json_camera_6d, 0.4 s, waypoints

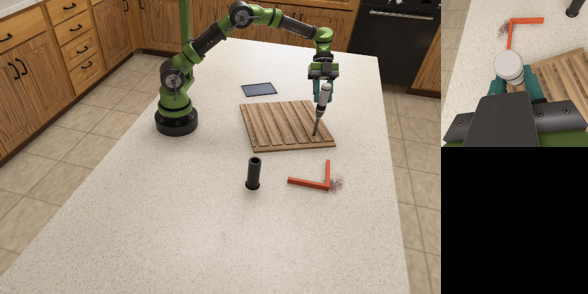R 355 -168 1103, -3 100 -8, -100 -3 2, 33. Camera 772, 1 -75 -66
{"arm": {"position": [0.355, -0.168, 1.103], "rotation": [-0.021, -0.078, -0.997, -0.999, -0.033, 0.024], "gripper": 0.033}}

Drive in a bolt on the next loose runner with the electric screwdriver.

{"arm": {"position": [0.355, -0.164, 1.107], "rotation": [-0.023, -0.069, -0.997, -0.999, -0.031, 0.025], "gripper": 0.023}}
